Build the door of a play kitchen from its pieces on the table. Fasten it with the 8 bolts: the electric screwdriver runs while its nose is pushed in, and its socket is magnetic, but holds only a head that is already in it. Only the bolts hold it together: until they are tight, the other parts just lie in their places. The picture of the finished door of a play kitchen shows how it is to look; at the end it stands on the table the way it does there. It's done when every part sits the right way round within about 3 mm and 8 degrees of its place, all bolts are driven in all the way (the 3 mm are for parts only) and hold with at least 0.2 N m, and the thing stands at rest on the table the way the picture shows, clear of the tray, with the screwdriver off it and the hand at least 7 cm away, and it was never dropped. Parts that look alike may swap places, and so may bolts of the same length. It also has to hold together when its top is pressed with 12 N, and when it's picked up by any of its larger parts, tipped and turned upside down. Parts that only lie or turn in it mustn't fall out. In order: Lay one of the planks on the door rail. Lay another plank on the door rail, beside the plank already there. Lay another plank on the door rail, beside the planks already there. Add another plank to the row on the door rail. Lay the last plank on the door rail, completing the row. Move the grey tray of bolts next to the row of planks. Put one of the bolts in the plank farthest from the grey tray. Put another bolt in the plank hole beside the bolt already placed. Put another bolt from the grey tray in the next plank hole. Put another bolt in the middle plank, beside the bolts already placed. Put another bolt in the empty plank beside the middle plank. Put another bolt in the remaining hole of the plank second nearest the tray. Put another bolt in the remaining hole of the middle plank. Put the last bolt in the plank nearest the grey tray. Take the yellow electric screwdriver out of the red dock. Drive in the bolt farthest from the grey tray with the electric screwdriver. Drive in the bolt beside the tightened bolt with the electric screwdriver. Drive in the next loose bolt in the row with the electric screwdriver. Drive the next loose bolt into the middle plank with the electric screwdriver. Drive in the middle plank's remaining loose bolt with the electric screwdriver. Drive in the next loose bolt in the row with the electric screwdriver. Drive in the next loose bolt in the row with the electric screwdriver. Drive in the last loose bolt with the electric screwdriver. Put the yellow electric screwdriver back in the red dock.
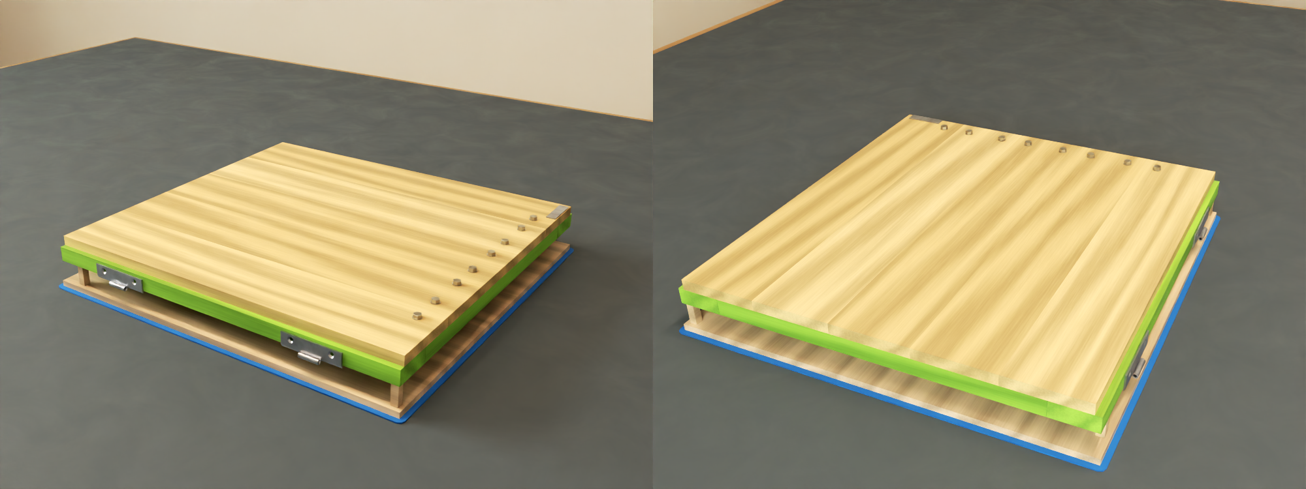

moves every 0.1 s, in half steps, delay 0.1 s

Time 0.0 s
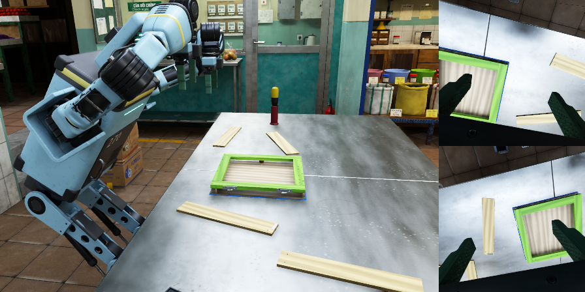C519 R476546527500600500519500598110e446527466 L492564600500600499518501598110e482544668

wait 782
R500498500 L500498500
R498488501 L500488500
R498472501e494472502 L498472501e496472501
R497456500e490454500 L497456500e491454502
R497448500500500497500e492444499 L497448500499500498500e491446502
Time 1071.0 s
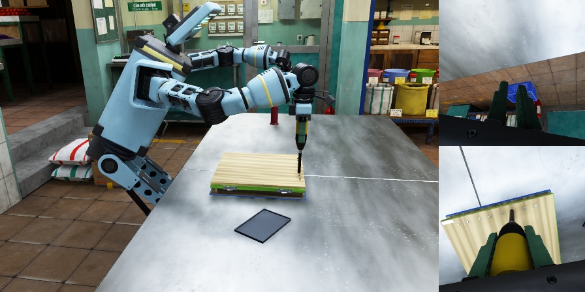C519 R567595537499600500481500402037e494564539 L603596751537585537431500572013e508546749

R493484470
R493494465
R497502472
R498504487
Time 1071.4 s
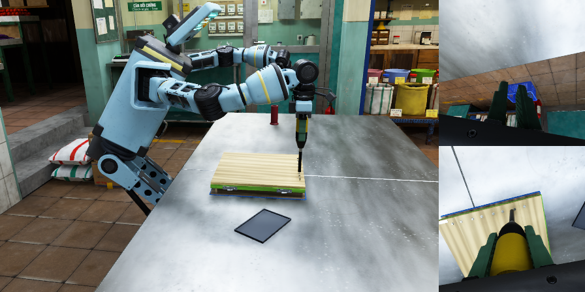C519 R566592530500600500481500402037e493561537 L603596751538585537431500572013e508546749

hold
hold
R500498500
hold
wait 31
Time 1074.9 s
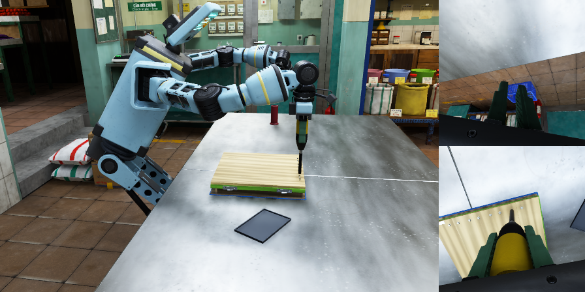C519 R566593529500600500481500402037e493561537 L603596751537585537431500572013e508546749

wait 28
R500500500
R500504500
R500510500
R498512501
R498510501
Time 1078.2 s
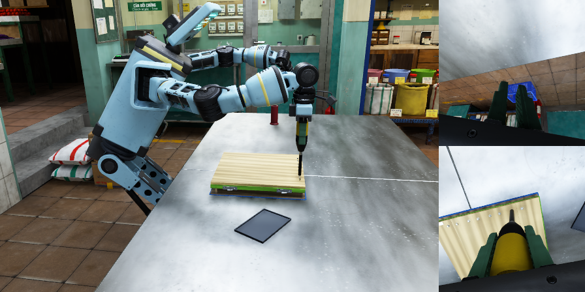C519 R566594529500600500481500402037e493562537 L603596751538585537431500572013e508546749

R500512500
hold
R502510499
R500508500
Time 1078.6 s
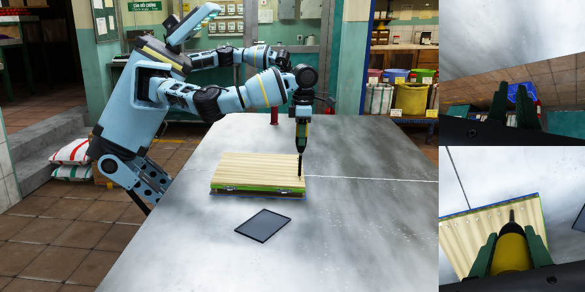C519 R566595529500600500481499402037e492562537 L603596751538585537431500572013e508546749

R500510500
R500512500
hold
hold
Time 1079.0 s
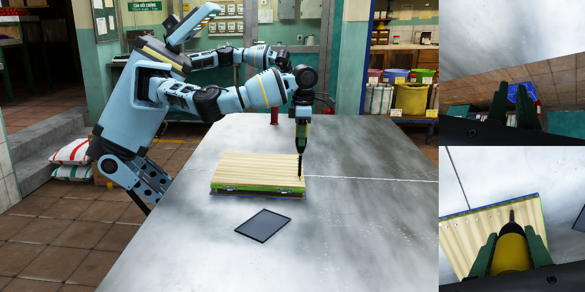C519 R566596529500600499481499402037e492562537 L603596751538585537431500572013e508546749

R500510500
R500512500
hold
R502512499
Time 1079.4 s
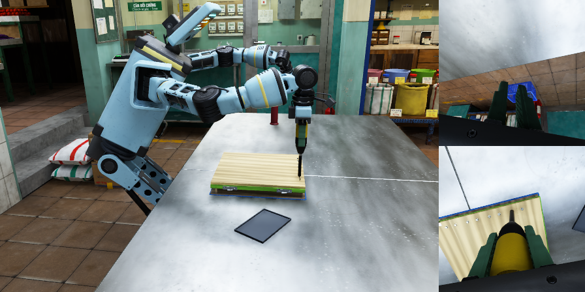C519 R566596529500600499481499402037e492562536 L603596751538585537431500572013e508546749

hold
hold
R500512500
hold
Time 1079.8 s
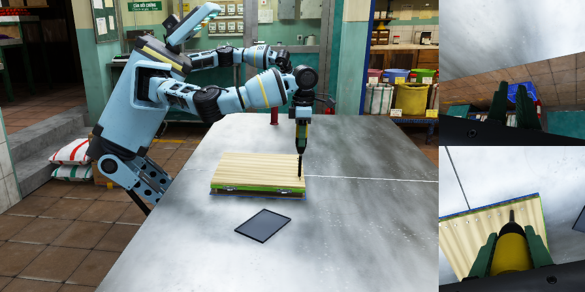C519 R566596529500600499481499402037e492562537 L603596751538585537431500572013e508546749

R500514500
hold
R502512499
hold
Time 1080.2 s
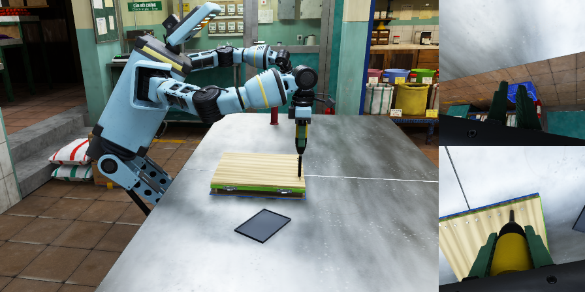C519 R566596529500600499481499402037e492563536 L603596751538585537431500572013e508546749

hold
R500512500
R500514500
hold
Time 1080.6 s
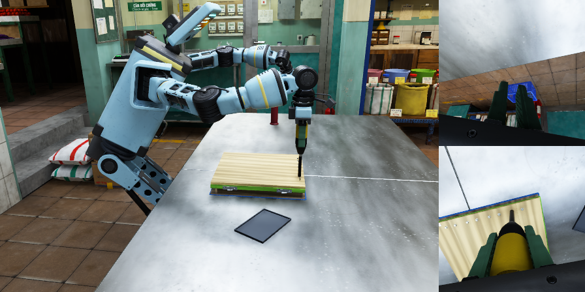C519 R566597529500600499481499402037e492563537 L603596751538585537431500572013e508546749

hold
R502512499
hold
hold
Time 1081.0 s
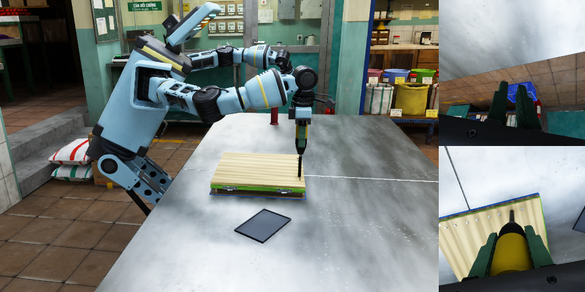C519 R566597529500600499481499402037e492563537 L603596751538585537431500572013e508546749

R500512500
hold
R500514500
hold
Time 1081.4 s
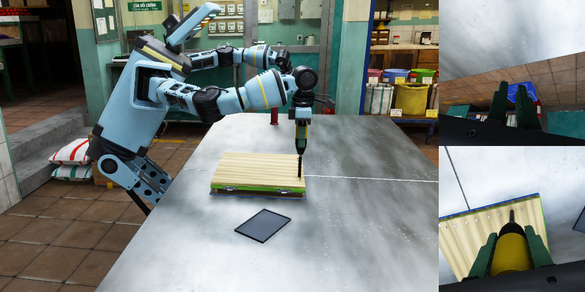C519 R566597529500600499481499402037e492563536 L603596751538585537431500572013e508546749

R502512499
hold
hold
R500512500
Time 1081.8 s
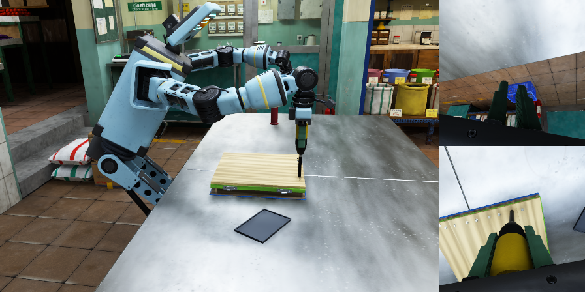C519 R566597529500600500481499402037e492563537 L603596751538585537431500572013e508546749

hold
R500514500
hold
R502512499
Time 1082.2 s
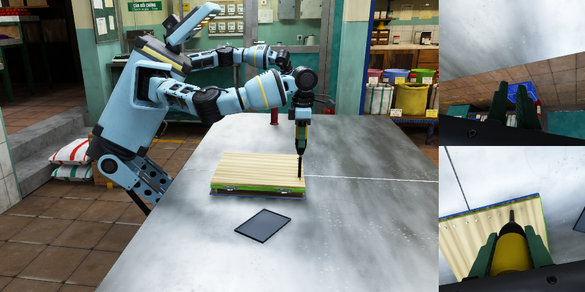C519 R566597529500600499481499402037e492563536 L603596751538585537431500572013e508546749

hold
hold
R500514500
hold
